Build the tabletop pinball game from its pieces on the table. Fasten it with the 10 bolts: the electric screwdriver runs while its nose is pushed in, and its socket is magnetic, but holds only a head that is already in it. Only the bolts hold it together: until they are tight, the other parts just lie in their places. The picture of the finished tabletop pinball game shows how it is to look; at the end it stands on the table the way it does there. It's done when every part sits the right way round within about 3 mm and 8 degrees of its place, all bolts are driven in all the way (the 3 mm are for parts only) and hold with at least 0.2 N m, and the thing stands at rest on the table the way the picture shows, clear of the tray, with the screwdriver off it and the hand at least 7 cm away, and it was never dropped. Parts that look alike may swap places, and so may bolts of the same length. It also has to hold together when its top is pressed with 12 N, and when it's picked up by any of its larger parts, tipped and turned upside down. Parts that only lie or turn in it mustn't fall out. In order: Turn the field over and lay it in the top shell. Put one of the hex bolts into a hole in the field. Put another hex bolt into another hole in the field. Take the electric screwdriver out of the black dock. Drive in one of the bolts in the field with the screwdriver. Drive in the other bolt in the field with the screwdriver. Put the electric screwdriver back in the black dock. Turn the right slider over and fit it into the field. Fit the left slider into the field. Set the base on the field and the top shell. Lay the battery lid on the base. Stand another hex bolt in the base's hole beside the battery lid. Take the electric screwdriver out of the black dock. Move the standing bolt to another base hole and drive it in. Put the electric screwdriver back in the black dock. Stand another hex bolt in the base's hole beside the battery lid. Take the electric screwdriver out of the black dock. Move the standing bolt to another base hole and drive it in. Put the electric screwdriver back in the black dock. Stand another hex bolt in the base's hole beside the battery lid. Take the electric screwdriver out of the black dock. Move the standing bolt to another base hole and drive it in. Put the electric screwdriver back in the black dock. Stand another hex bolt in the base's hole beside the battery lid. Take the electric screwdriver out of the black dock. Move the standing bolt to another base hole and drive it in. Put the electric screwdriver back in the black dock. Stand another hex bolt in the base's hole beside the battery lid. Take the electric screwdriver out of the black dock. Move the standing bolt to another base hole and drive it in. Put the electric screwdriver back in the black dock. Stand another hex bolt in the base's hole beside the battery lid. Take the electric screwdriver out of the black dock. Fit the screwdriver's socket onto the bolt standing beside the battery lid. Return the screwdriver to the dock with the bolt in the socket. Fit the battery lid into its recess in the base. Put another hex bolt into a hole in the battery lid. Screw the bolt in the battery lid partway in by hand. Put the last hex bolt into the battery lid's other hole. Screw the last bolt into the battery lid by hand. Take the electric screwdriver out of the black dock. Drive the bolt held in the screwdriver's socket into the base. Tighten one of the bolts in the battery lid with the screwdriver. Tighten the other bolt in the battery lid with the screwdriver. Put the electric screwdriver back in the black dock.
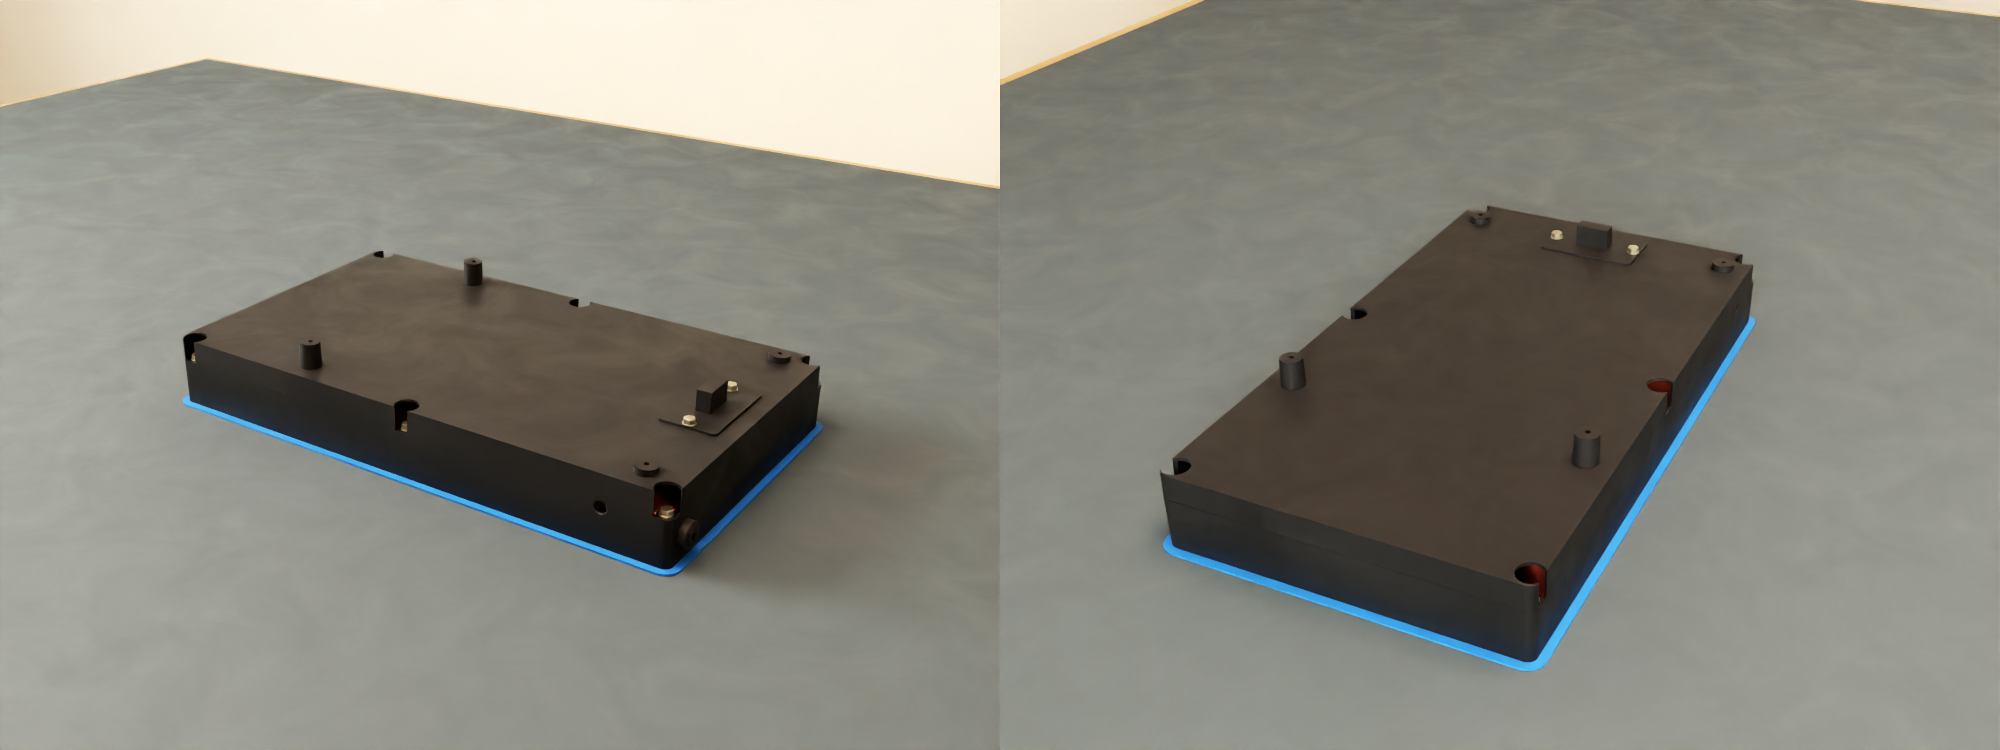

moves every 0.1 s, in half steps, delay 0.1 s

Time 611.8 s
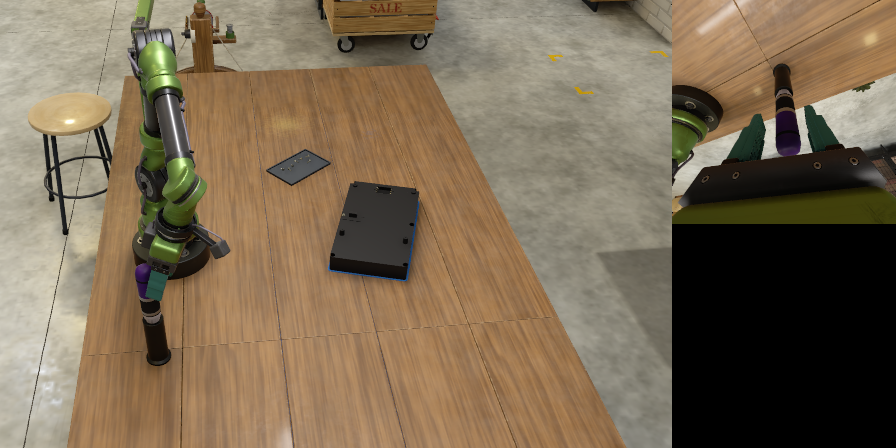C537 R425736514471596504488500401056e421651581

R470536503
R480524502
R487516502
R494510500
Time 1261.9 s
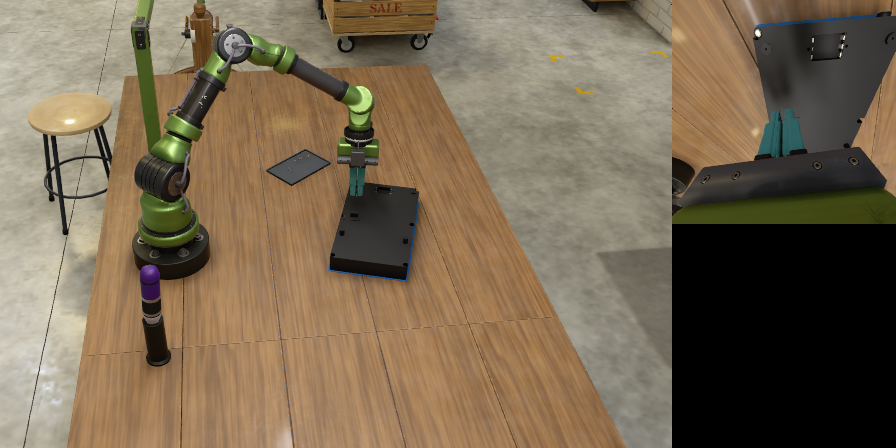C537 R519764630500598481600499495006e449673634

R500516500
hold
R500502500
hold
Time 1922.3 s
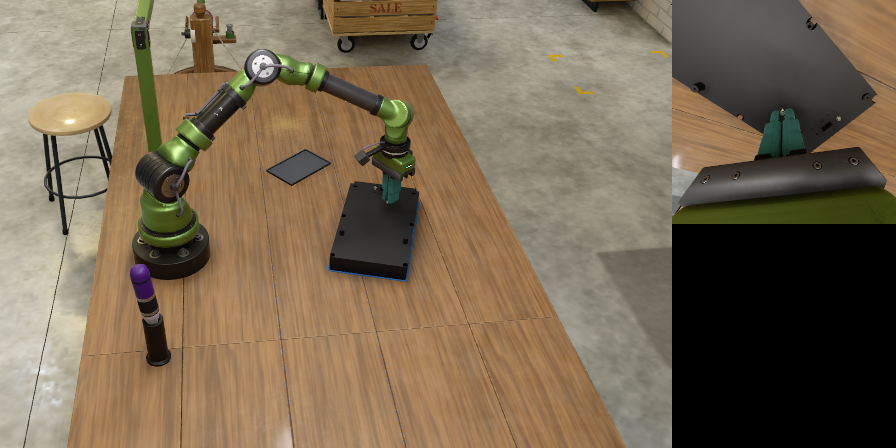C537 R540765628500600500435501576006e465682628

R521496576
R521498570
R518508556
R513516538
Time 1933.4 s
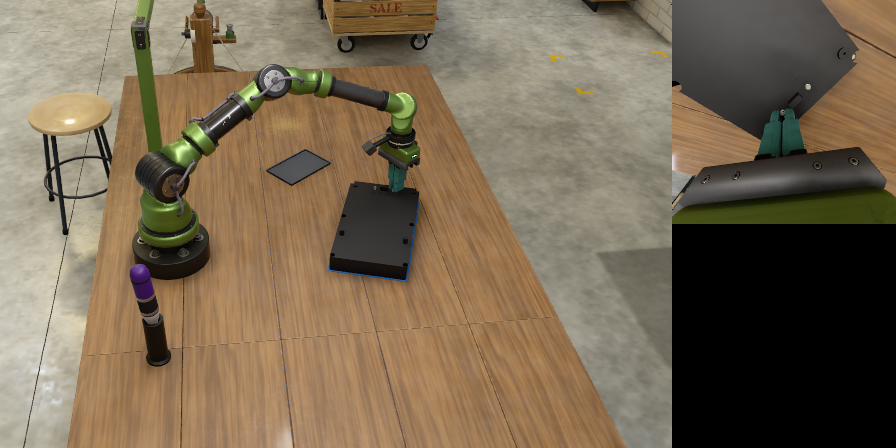C537 R544771646501600500435500576006e470694634

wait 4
R501502503
hold
R501502503
hold
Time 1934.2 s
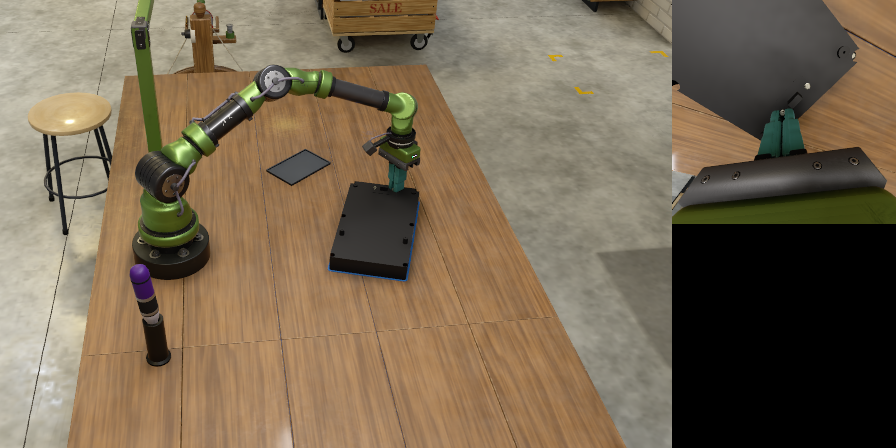C537 R545771647501600500435500576006e470694634

hold
hold
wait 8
R500502500
R502502501
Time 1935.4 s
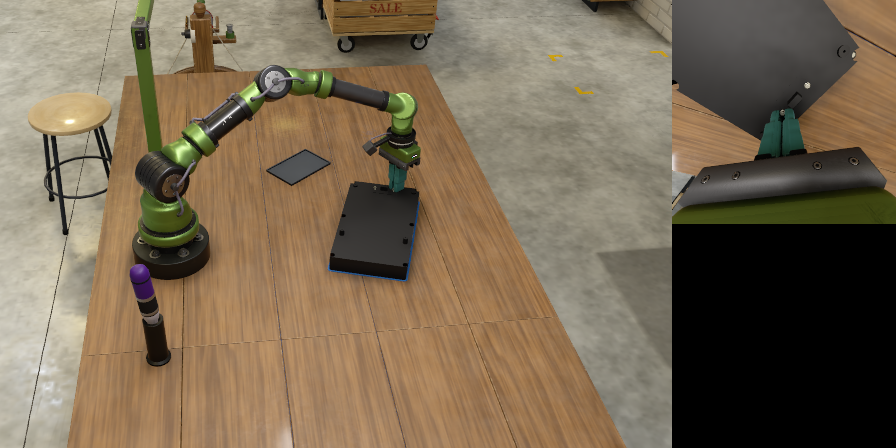C537 R545771647501600500435500576006e470694634

hold
R499500502
hold
R498502499
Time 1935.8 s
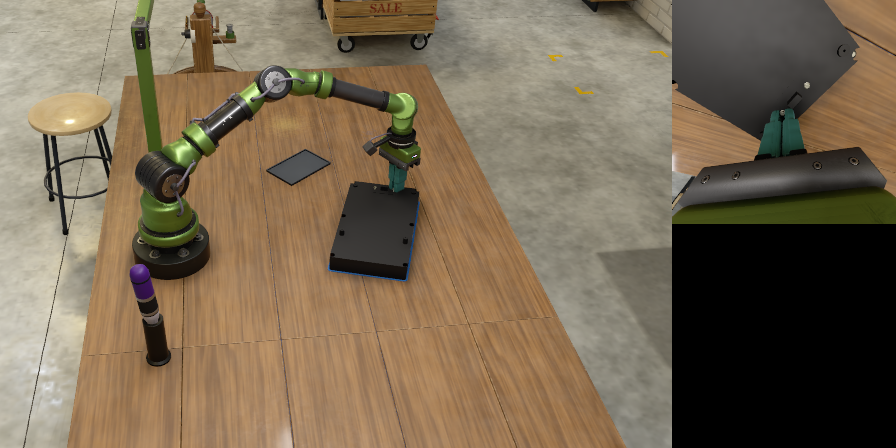C537 R545771647501600500435500576006e470695634

R499502497
R499502496
hold
R503502499
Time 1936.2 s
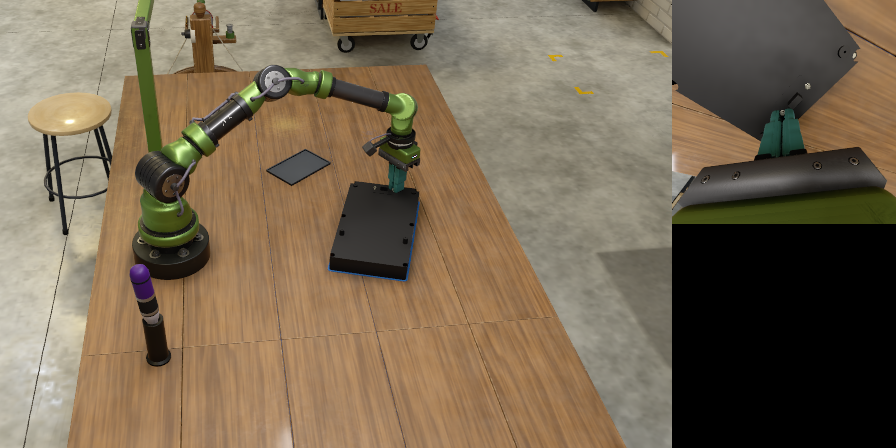C537 R545771647501600500435500576006e470694634

R504502499
R504502501
hold
R501502503
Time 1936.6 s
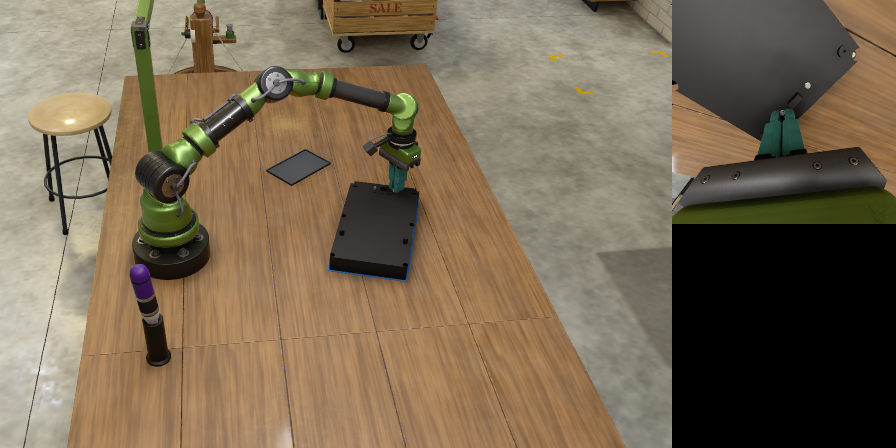C537 R545771647500600500435500576006e471695634

hold
R499502502
hold
R500502500
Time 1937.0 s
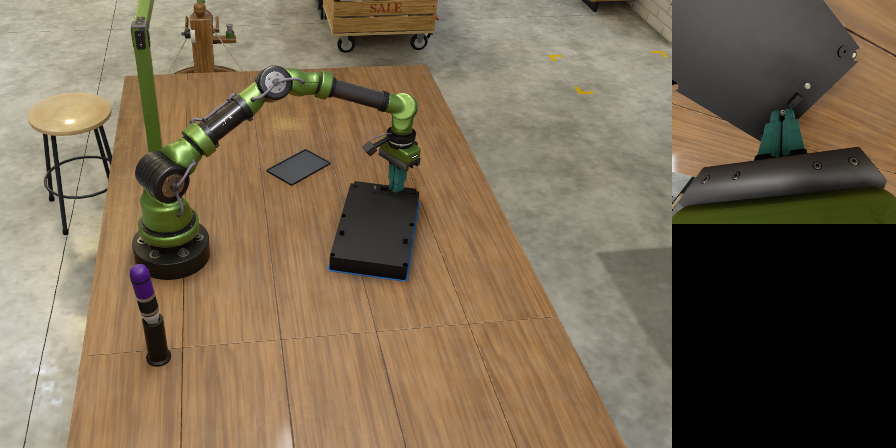C537 R545772647500600500435501576006e470695634

R501502498
R503502499
hold
R502502501
hold
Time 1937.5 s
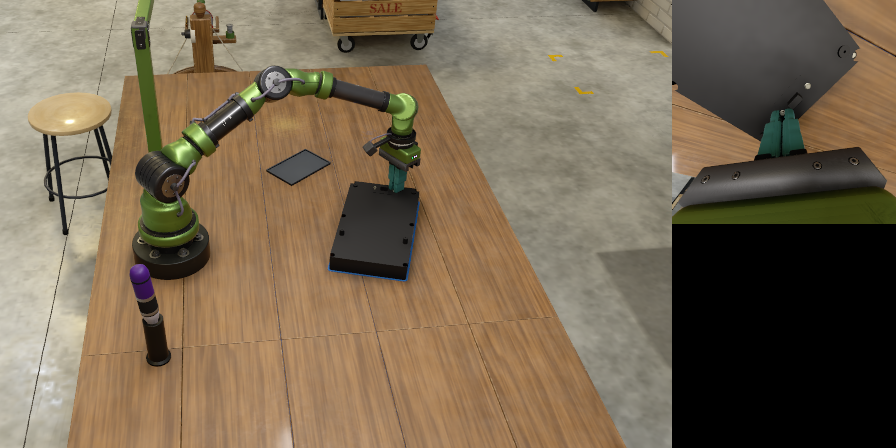C537 R545772647500600500435500576006e470695634

hold
R500502500
hold
hold
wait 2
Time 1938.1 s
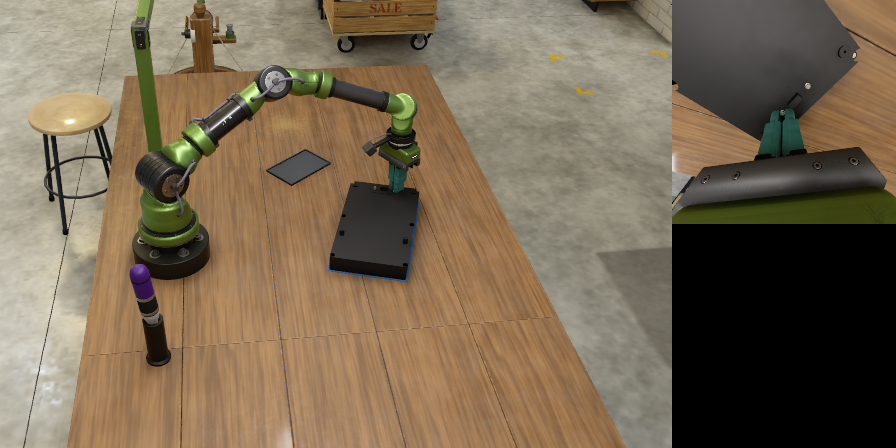C537 R545772647501600500435500576006e470694634

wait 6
R503502499500510500500e499508508
R503502499500530500500
R503502497500550500500
R502502494500568500500
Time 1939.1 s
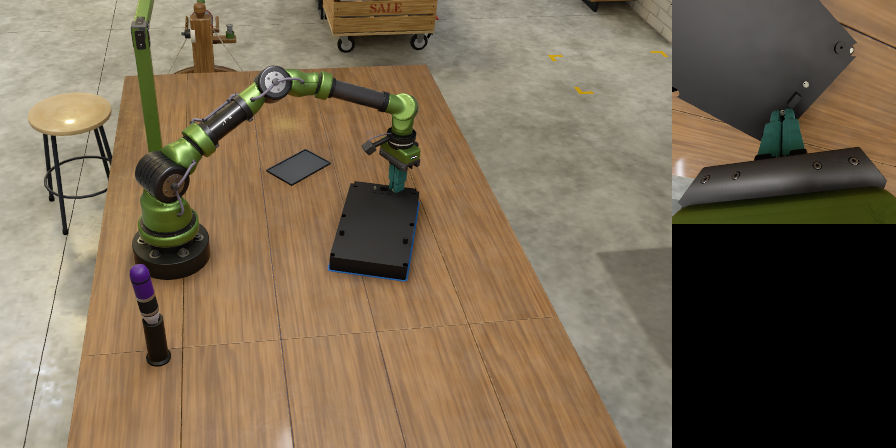C537 R545772647500600500443500582006e470696635

R502502492500580500500
R501502492498588499500
R501502492498594499500
R499502491500596500500e491518520
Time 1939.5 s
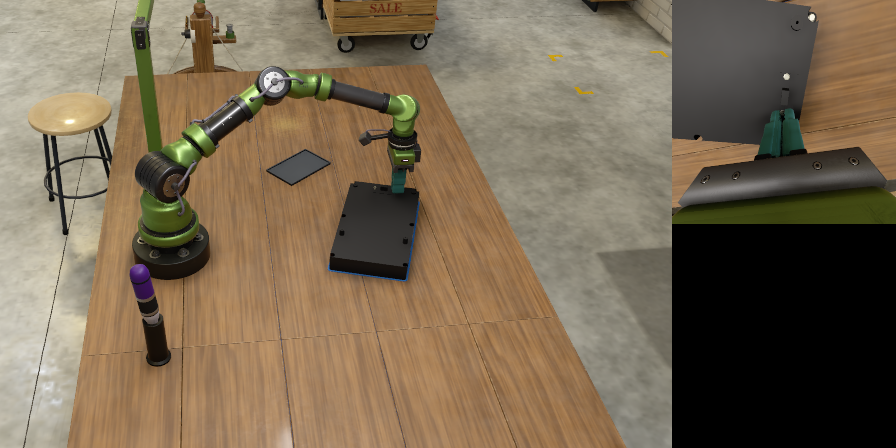C537 R545772645500600500498500600006e469698637

R497502491500596500500
R496502492498592499500
R496502492498584499500
R496502494500572500500
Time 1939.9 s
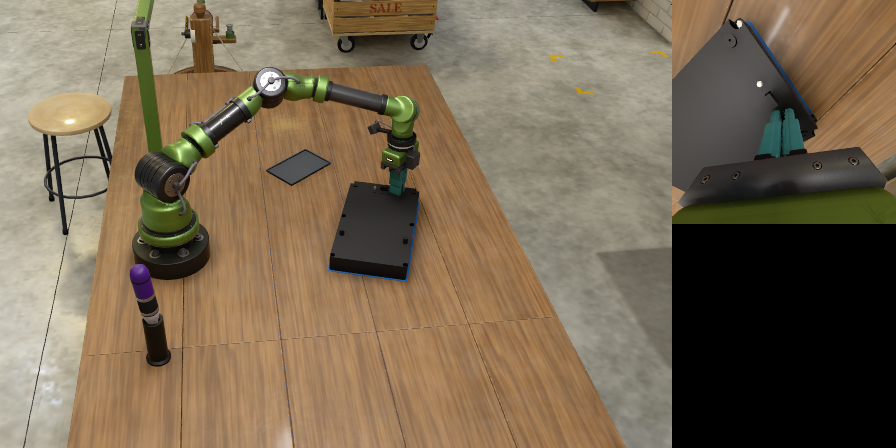C537 R545772644500600500564500577006e468701641

R497502497500550500500
hold
R501502498498504499500
hold
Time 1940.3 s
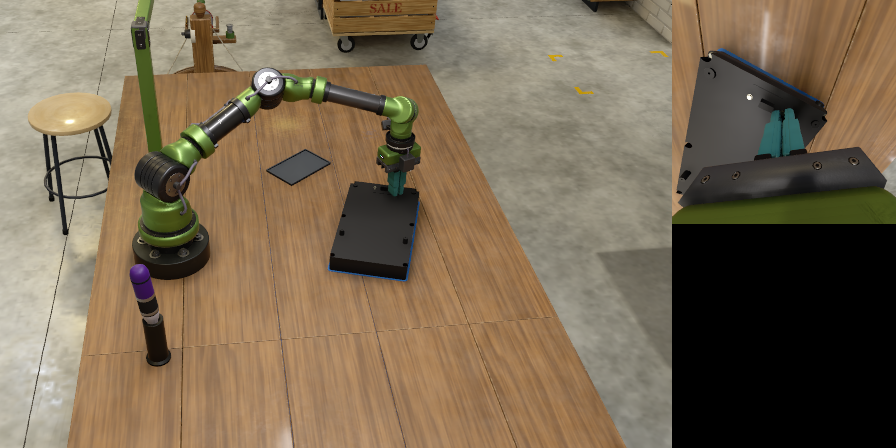C537 R544772643500600500588500548006e467702643

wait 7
R501500498
hold
hold
R500500500500500500514
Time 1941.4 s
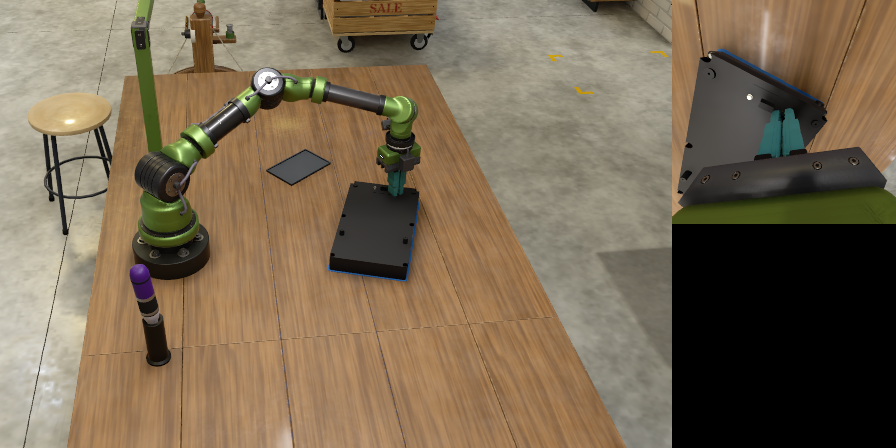C537 R544772643500600500588500548006e467702643

R500500500500500500506
hold
hold
hold
hold
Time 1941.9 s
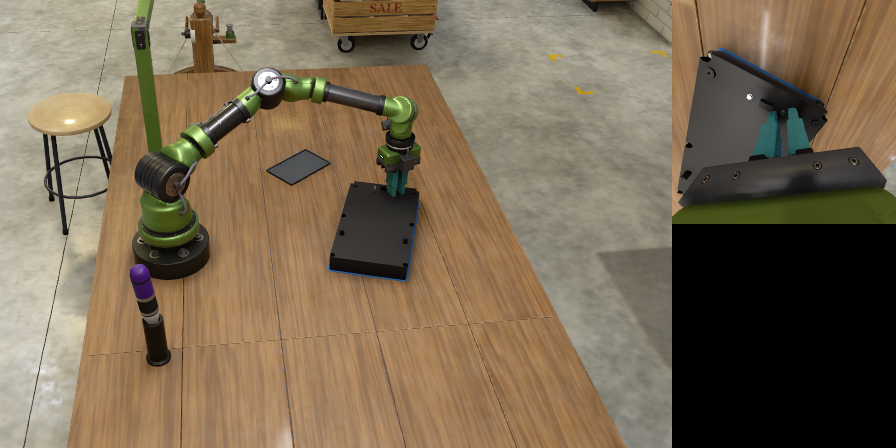C537 R544772643500600500588500547012e467702643

R502500501500486500500
R504498501500462500500
R505498504500438500500e505494491
R504500506500418500500
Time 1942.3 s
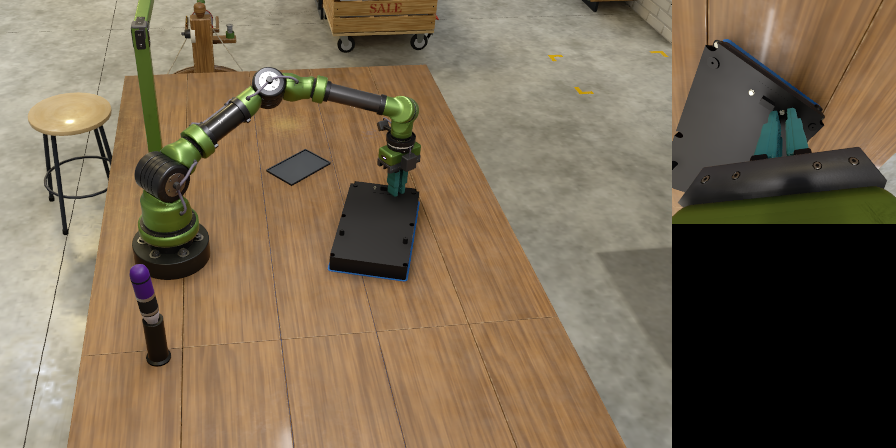C537 R544771643500600500577500564012e467701642

R504500508500406500500
R504498508500400500500
R502500507500400500500
R499500508500402500500e504490489
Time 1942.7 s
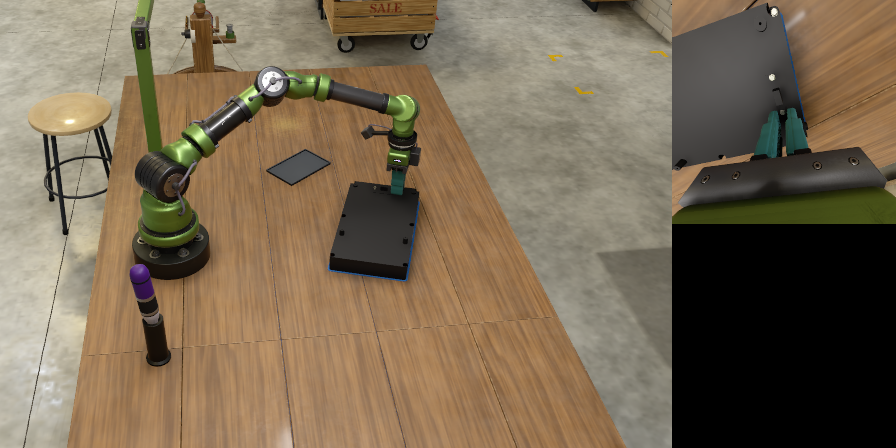C537 R545771645500600500516500599012e469698638

R498500508500406500500
R498500508500416500500
R499498504500432500500
R497500501500450500500
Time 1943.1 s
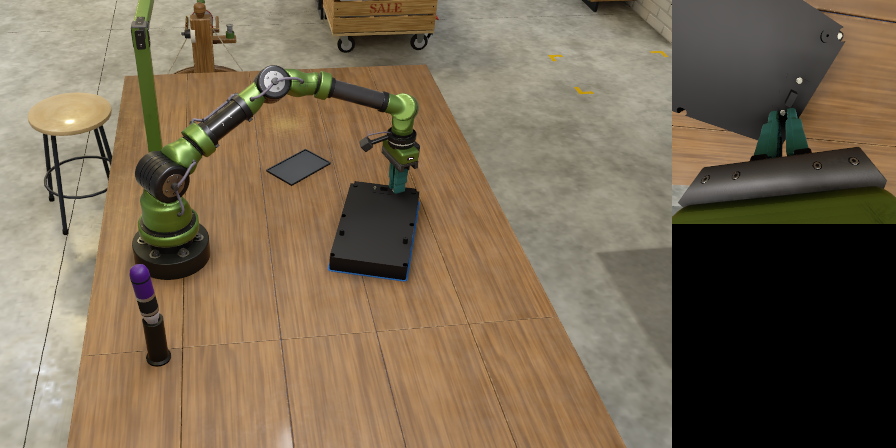C537 R545771646500600500451500587012e470696636

R497500501500468500500
hold
R500500500500498500500
hold
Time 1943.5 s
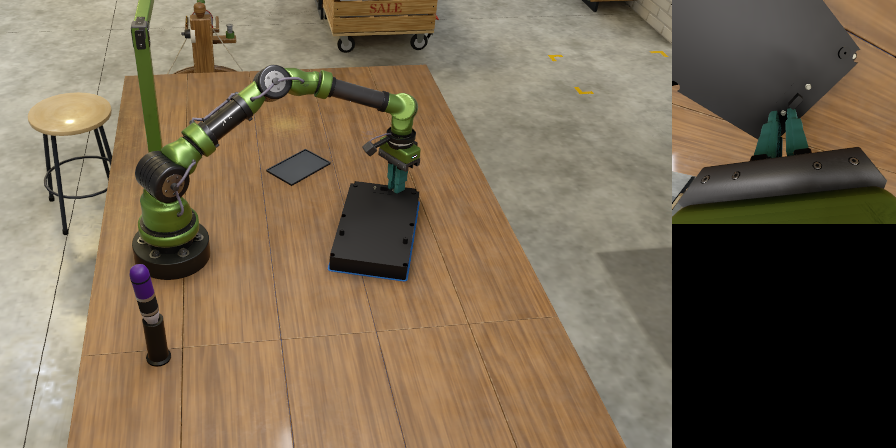C537 R545771647500600500435500576012e470694634

hold
hold
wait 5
R502500501
hold
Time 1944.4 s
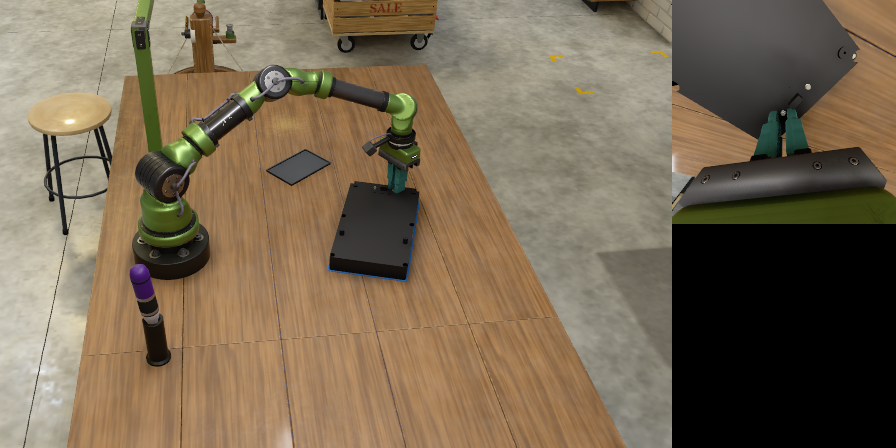C537 R545771647500600500435500576012e470694634

R500502500
hold
hold
hold
hold
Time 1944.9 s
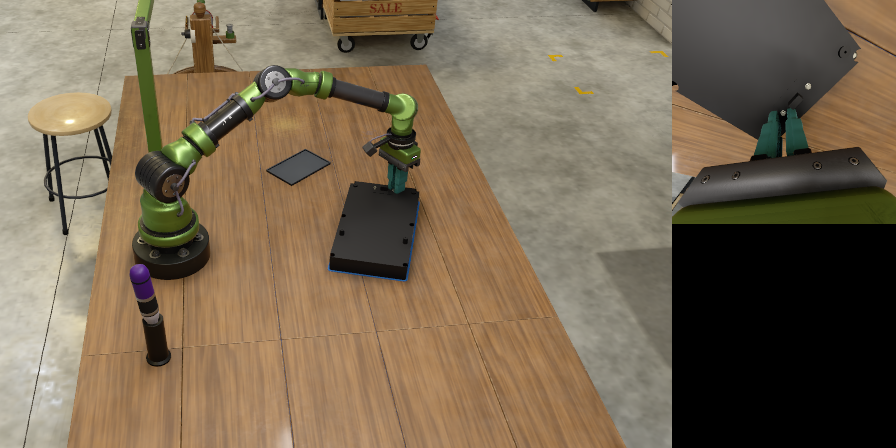C537 R545772647500600500435500576012e470695634

hold
hold
hold
R500500500500500500488
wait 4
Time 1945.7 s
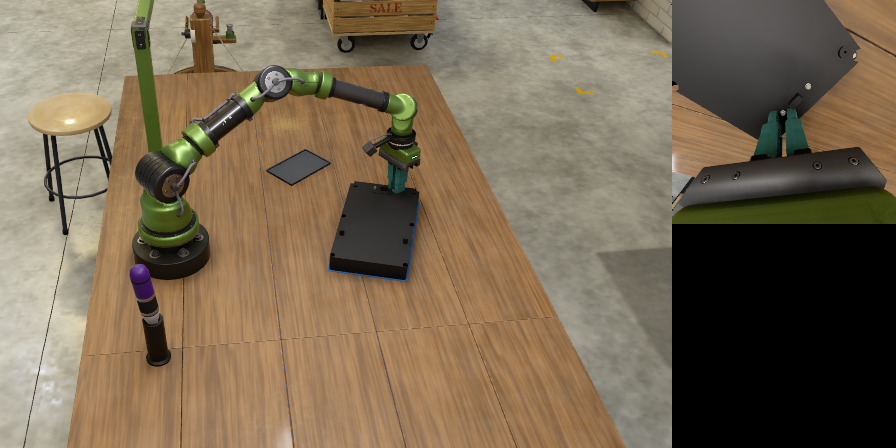C537 R545772647500600500435500576008e470695634

hold
hold
hold
hold
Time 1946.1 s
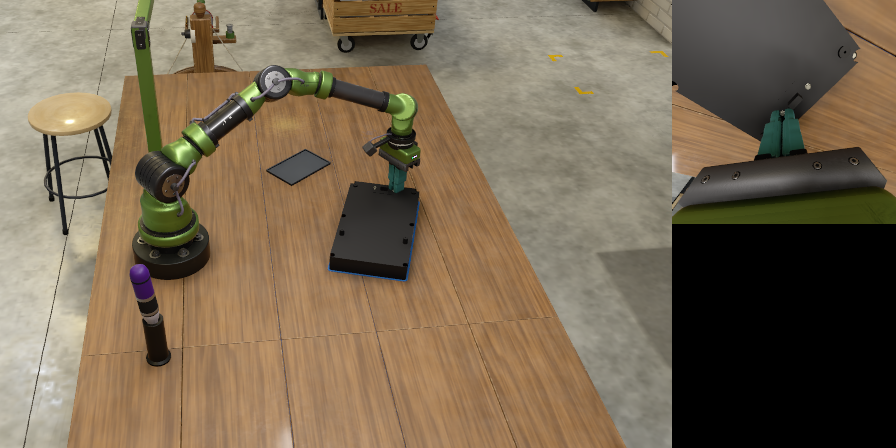C537 R545772647500600500435500576006e470695634

hold
hold
hold
hold
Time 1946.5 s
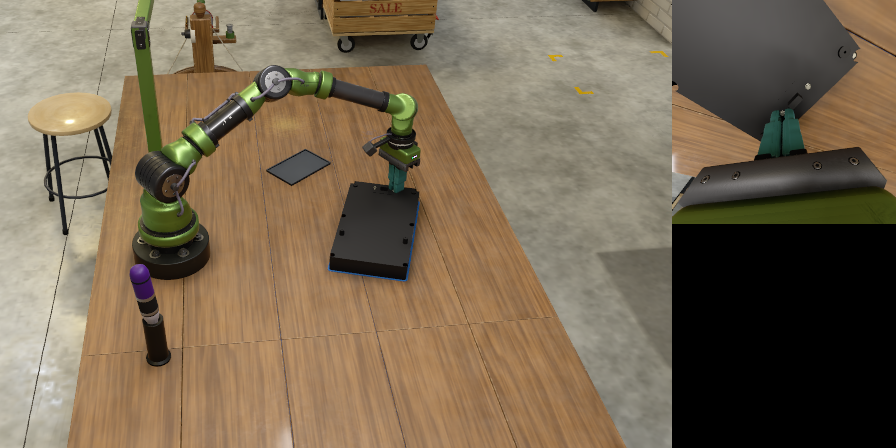C537 R545772647500600500435500576006e470695634

hold
hold
R500502500
R502504501500504500500
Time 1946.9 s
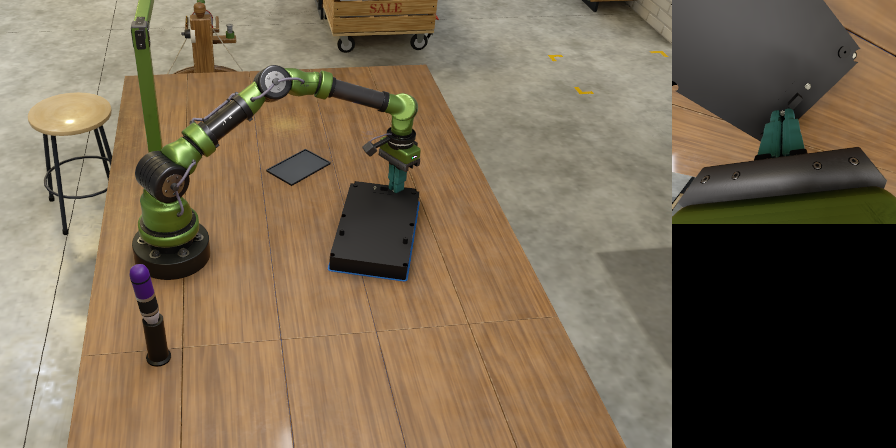C537 R545772647500600500435500576006e470695634

R502504501500522500500
R503504499500542500500
R503504497501560498500e495514515
R504504495501574498500
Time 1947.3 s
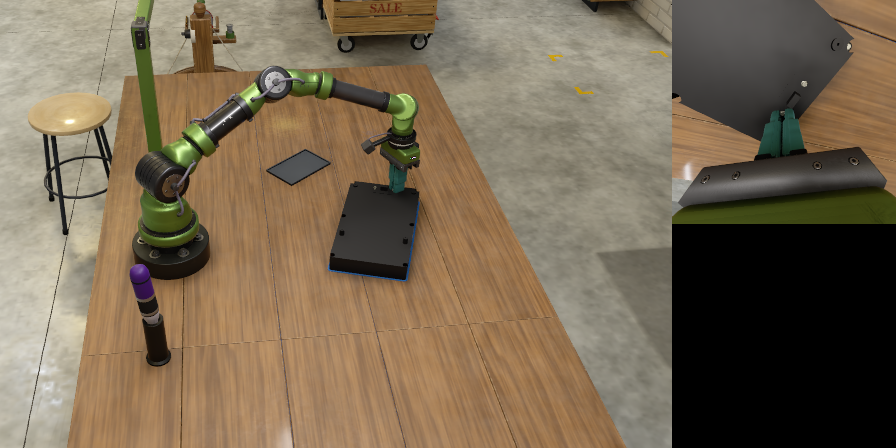C537 R545772646500600500448500586006e470695635

R502504494500586500500
R500504494500594500500
R498504493498596499500
R498504493498598499500
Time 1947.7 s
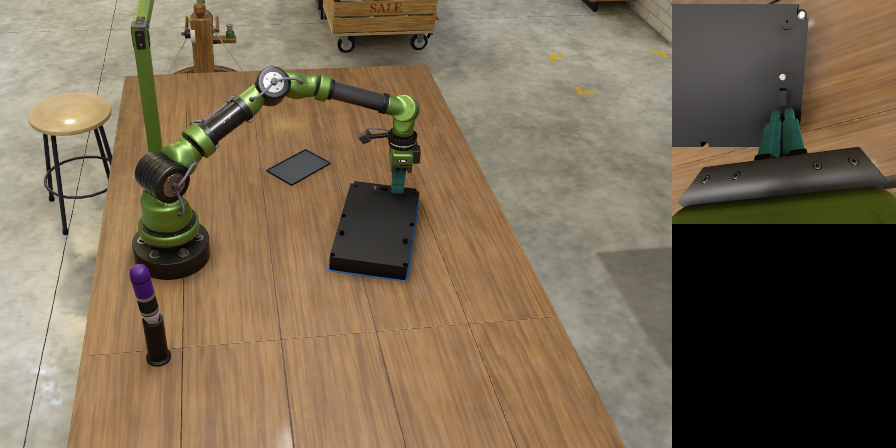C537 R545772645500600500508500600006e469698638

R496504494500596500500e491520520
R496504494500588500500
R497504497500576500500
R496504499500562500500
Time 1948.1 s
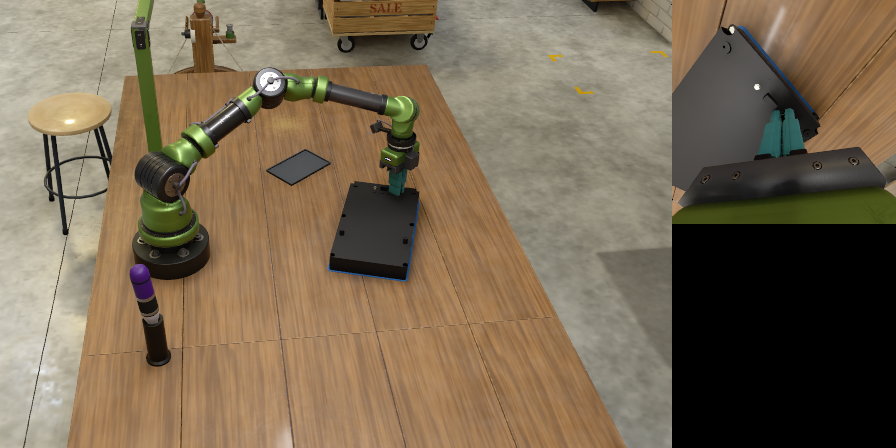C537 R544772644500600500571500571006e468701641

R498504499500536500500
hold
hold
hold
